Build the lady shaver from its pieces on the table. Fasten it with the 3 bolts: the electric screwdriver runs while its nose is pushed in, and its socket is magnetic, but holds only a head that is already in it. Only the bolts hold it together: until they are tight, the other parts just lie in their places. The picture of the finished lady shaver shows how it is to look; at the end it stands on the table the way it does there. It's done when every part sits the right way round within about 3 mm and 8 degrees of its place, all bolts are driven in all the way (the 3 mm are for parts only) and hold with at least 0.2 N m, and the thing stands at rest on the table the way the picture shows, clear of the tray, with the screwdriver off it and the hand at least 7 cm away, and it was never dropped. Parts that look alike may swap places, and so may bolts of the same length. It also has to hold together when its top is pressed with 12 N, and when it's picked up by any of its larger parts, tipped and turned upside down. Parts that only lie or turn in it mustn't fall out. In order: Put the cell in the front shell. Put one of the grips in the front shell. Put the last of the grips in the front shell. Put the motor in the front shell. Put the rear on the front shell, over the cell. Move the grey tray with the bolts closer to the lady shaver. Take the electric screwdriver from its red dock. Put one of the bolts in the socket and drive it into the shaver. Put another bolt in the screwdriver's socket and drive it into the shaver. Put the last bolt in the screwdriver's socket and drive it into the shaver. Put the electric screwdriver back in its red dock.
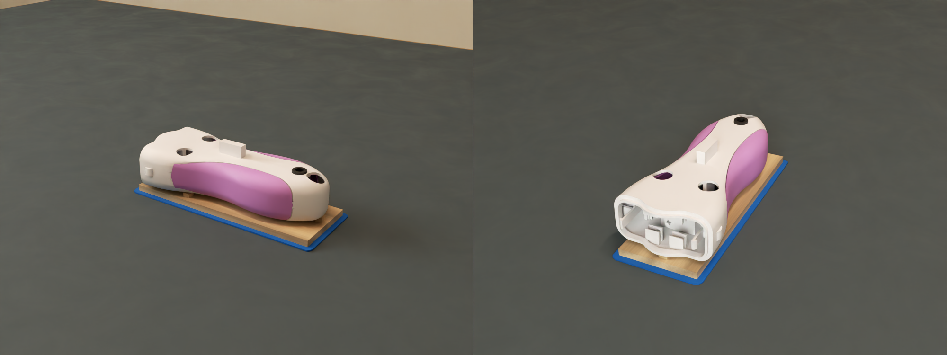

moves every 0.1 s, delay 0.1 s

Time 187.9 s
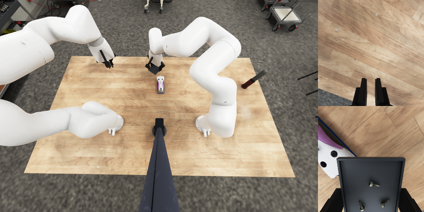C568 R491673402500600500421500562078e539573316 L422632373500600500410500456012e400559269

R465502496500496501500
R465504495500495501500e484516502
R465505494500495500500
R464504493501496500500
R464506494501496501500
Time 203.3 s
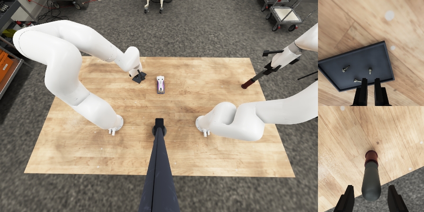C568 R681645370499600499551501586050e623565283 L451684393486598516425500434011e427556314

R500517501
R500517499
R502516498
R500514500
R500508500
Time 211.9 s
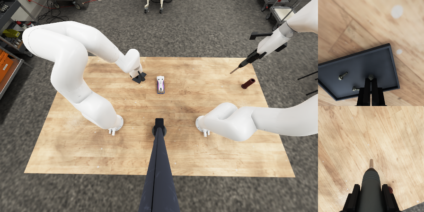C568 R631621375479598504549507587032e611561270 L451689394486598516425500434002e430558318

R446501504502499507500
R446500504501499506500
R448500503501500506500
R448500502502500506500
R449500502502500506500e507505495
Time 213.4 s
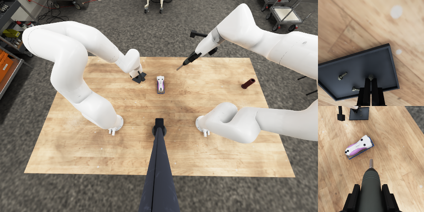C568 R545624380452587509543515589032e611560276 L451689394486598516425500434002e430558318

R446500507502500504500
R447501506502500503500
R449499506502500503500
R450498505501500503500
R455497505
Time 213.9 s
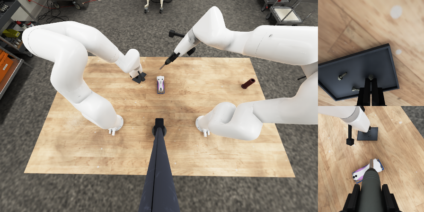C568 R516625383447584510542516589032e600555288 L451689394486598516425500434002e430558318

R463499503501500501500
R471499503
R480498502501500501500
R489498502
hold
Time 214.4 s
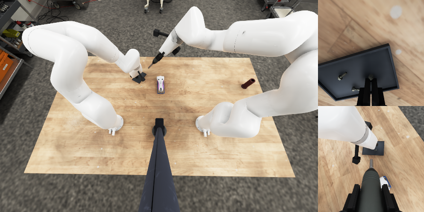C568 R499625384446584511542515589032e592553293 L451689394486598515425500434002e430558318

hold
hold
hold
hold
hold
R500499500
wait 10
L500499500
L500493500
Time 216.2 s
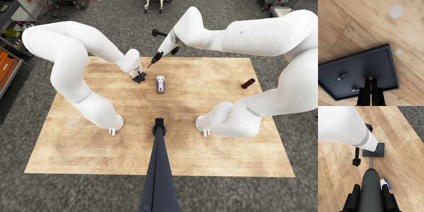C568 R499625384446583511542515589032e592553293 L451689394486598515425499434002e430558318

L501485500500499498500
L504477502499496494500
L507478500497493490500
L512478500495488484500
L515480497493484480500
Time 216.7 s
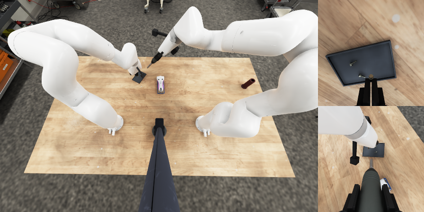C568 R499625384446583511542515589032e592553293 L454679394500599510434508426002e425555311

L516481496491482478500
L519481495488481477500
L521480496484480475500
L523478498484482477500
L522478498485485481500
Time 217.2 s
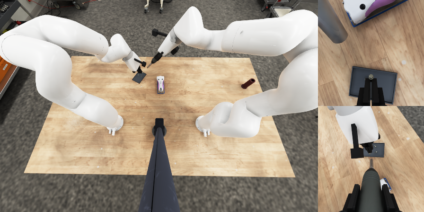C568 R499625384446583511542515589032e592553293 L464668391540591495469508405002e422554308

L520479497488489485500
L513485497493494491500
L507491498496498496500
L503496500
hold
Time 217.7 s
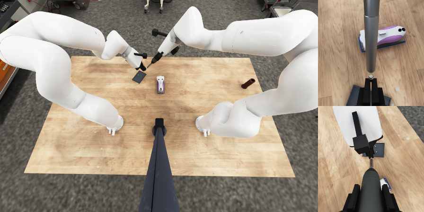C568 R499625384446583511542515589032e592553293 L471661390554583489479500402002e422554308

hold
hold
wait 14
L502498499
L503495498501500500500
L504493499
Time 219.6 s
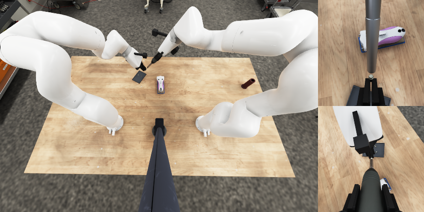C568 R499625384446583511542515589032e592553293 L472660390554583489479501402002e422554307

L504493500501500500500
L503494500
L502496500
L501498500
L501498500
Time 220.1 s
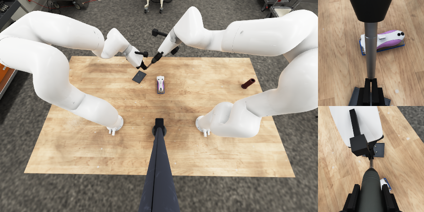C568 R499625384446583511542515589032e592553293 L473658390554583490479501402002e421554306

L501498500
hold
hold
L501499500
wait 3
R499500500498503501500
R499501500494509502500
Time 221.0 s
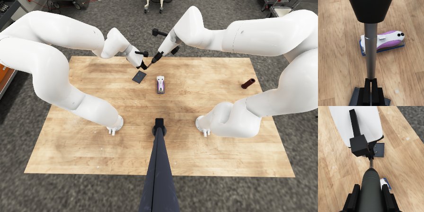C568 R499625384446583511542516589032e592553293 L473657390554584490479501402002e421554306

R499501499491514502500
R499500499490515502500
R499500499491515502500
R499501499490515503500
R499501499490515503500
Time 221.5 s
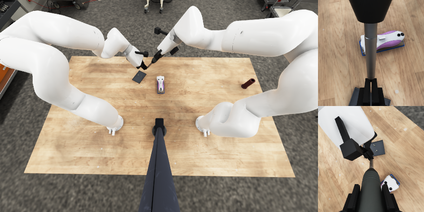C568 R499625384446583511563531571032e591553292 L473657390554584490479501402002e421554306

R499500499490515502500
R499500498492512502500
hold
hold
hold
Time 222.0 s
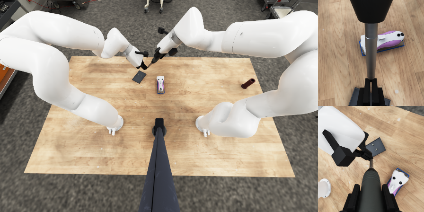C568 R499625383446583512574541554032e591553292 L473657390554584490479501402002e421554306

hold
R499501500499501500500
R499500500495507501500
R499500500491512502500
R499500500490514503500
R499500499490514502500
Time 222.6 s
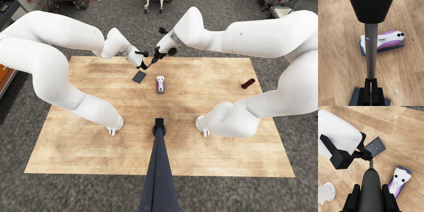C568 R499625384445583512579546540032e590553291 L473657390554584490479501402002e421554306

R499500499490514502500
R500499499490515503500 L500499500
R500499500490515503500
R500499500491513502500
R500500500495507501500
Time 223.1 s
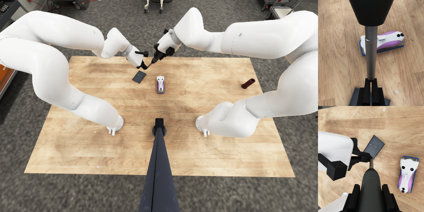C568 R499625383445583512584554507032e590553291 L474657390554583490479501402002e421554305

R500500500
hold
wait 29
L500501500500500500514
L500501500500500500504
hold
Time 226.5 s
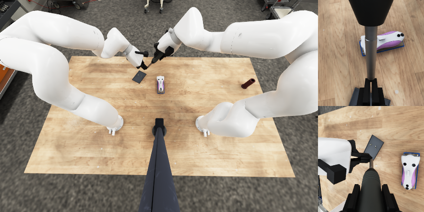C568 R499625384445583512584555502032e590553291 L474657390554583490479501402003e421554306

L494500501
L489500502
R503496499500500499500 L493502503499501496500
R506495499499500496500 L505506502497503491500
R508499499498500489500 L516513502495505486500
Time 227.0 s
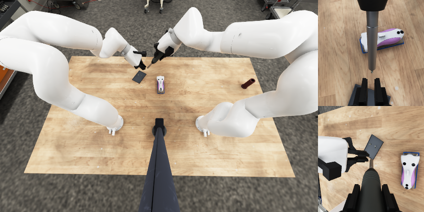C568 R500624383447584512585553502032e590553290 L471658390557581488478501402010e422554309

R509509499496500481500 L526516503493506481500
R511519499494499473500 L534521502492507478500
R513525500493500469500 L539523503493507476500
R511528499494500473500 L538524501494505480500e514528547
R508529500496500482500 L532523499495503485500
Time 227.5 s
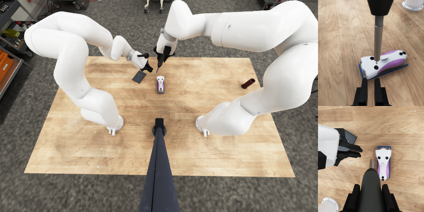C568 R505633383487599502599513499032e577553299 L488669392580553471466499406010e428566334

R504523501498500491500 L525519496498502491500
R500517500 L515518495
R499509499 L511513496
R500503499 L508510497
L504505498
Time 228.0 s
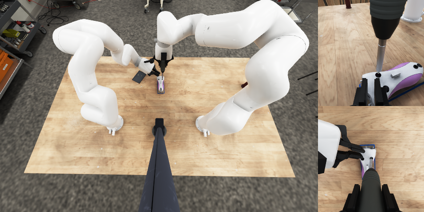C568 R507643382500600499600500499032e573554302 L498678390584543467464500407010e432572341

hold
hold
L500500500
hold
hold
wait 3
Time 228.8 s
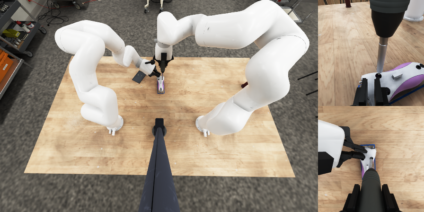C568 R507642382499600500600501499032e573554302 L499679390584543468464500407010e432572341

hold
hold
hold
hold
hold
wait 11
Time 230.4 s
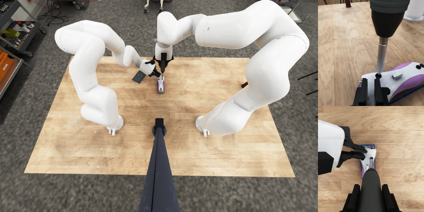C568 R507642382499600500600501499032e573554302 L499679390584543468464500407010e432572341

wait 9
R500500500
R499501501500499499500
R499503501
R499504500
R500505500 L500500500500500499500
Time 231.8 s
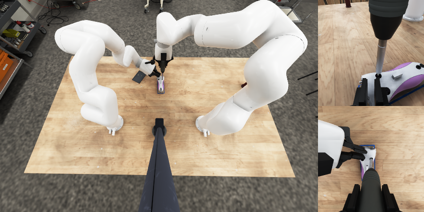C568 R507643383500600500600500500032e572555303 L499679390584543468464500407010e432572341

R501505500
R501503500
R500501501
R500500500
R499500499
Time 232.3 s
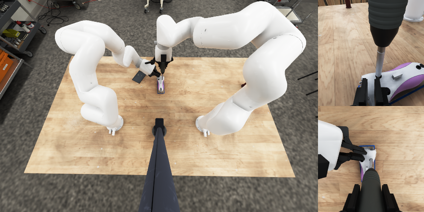C568 R507646383500600499600500500032e571555304 L499679390585542468464500407010e432572341

R500500498
R501500499
R501500501
R500500503
R500501502
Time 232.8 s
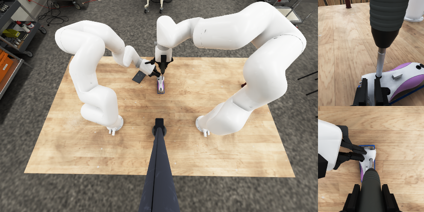C568 R507646383500600500600500500032e571555304 L499679390585542468464500407010e432572341

R500501500
R500502499
R500503498
R500499500
R500499499
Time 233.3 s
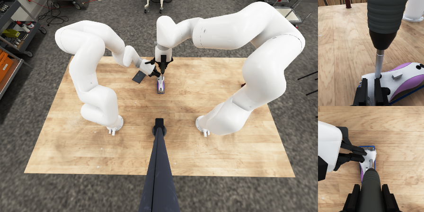C568 R507647383500600500600500499032e571555304 L499679390585542468464500407010e432572341

R500499500
hold
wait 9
R499499500
R498500500
R499500499
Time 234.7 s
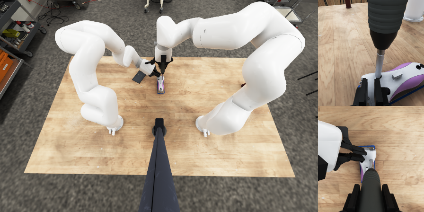C568 R506647383500600499600500499032e571555304 L499679390585542468464500407010e432572341

R501500497
R502500498
R501499501
R499499503
R498499503
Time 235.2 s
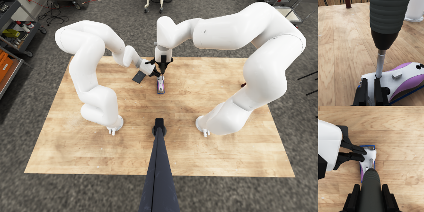C568 R507647383500600500600500500032e572555303 L499679390585542468464500407010e432572341

R498499502
R499498500
R501498498
R502499498
R501500499
